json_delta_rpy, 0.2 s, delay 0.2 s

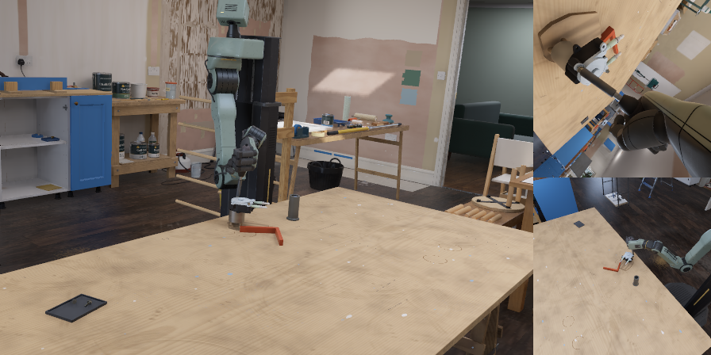R 496 419 222, 99 -16 -7, 14 97 -21, 0, tips 44 75 124, 26 47 80, 7 47 79, -13 44 72. Base. Camera 1903 1707 615, -77 -60 -22, -63 77 7

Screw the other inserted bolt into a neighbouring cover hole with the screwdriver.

{"arm": {"position": {"x": -1.4, "y": -7.3, "z": 0.3}, "rotation": {"roll": 3.7, "pitch": -0.6, "yaw": -0.1}, "index": {"index_x": 0.9, "index_y": -0.4, "index_z": 0.1}}}
